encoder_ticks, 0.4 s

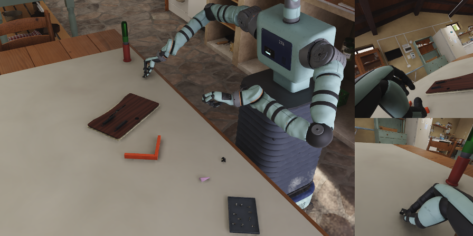R joints 1 81 -20 96 31 -36 135, 478 -553 18, 50 28 -82, 47 -88 -1, 0, tips 13 33 104, 14 42 105, 5 37 56. L joints 49 49 -62 131 2 -62 113, 463 12 155, 43 -56 -71, -78 16 -60, 10, tips 14 -23 90, 15 -55 91, 6 -36 62. Torso joints 206. Base. Camera 1173 1045 1003, -39 -70 -59, -87 48 0
2061,2974,1815,3138,2397,1638,3579,0,13,33,104,14,42,105,5,37,56,2602,2608,1339,3540,2068,1338,3333,10,14,-23,90,15,-55,91,6,-36,62,206,0,0,2048

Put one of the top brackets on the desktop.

2032,3042,1846,3183,2450,1627,3596,0,14,38,103,15,41,104,5,37,57,2602,2608,1339,3540,2067,1338,3333,10,14,-23,90,15,-55,91,6,-36,62,206,0,0,2048
